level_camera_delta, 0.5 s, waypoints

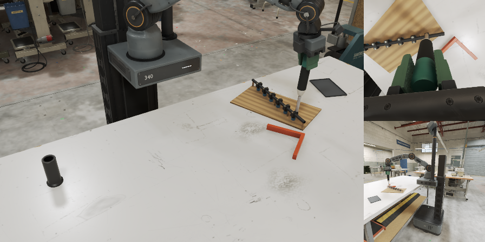R 419 495 1064, 18 98 7, 37 0 -93, 30. Base. Camera 732, 0 57 82, 100 1 0

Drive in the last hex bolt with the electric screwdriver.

R501505500500500500470 B500500500
